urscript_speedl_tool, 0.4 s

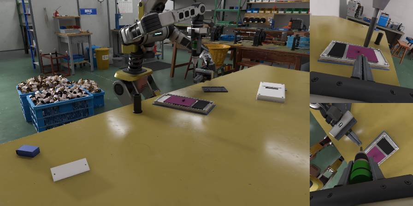R 220 219 1358, 0 100 -1, 47 -1 -88, 37. L 234 394 1374, -55 20 -81, -83 -1 56, 2. Base. Camera 490, 0 36 93, 100 0 0

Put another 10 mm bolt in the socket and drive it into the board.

speedl(in_tool([0.002, -0.001, 0.000, 0.00, 0.00, 0.00]), a=5) # right
rq_move(192) # right
speedl(in_tool([0.001, -0.002, 0.012, 0.05, 0.05, 0.01]), a=5) # left
rq_move(255) # left
set_base([0.000, 0.000, 0.000])
